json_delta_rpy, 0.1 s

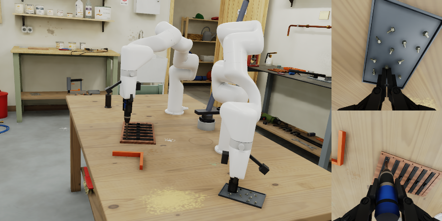R 503 115 174, 0 -2 -100, 5 -100 2, 31. L 255 667 28, 3 -2 -100, 53 85 0, 2. Camera 874 1490 560, -37 -89 -27, -93 36 7

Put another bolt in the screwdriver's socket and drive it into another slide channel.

{"right": {"position": {"x": 0.3, "y": 0.3, "z": 2.7}, "grip": 0.00}, "left": {"position": {"x": 1.0, "y": -2.2, "z": 8.9}, "rotation": {"roll": -0.3, "pitch": 0.0, "yaw": -1.7}, "grip": 0.00}}
